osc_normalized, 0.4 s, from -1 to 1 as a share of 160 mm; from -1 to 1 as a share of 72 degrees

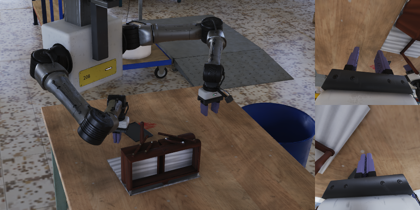R 219 -18 57, 0 0 -100, -85 -53 0, 2. L 504 245 203, 0 0 -100, -31 -95 0, 42. Base. Camera 1549 -1257 1174, -59 66 -46, 74 67 2

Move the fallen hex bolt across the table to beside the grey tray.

[-0.040, 0.060, -0.229, 0.000, 0.000, 0.000, 0.92, 0.000, 0.000, 0.000, 0.000, 0.000, 0.000, 0.10, 0.000, 0.000, 0.000]
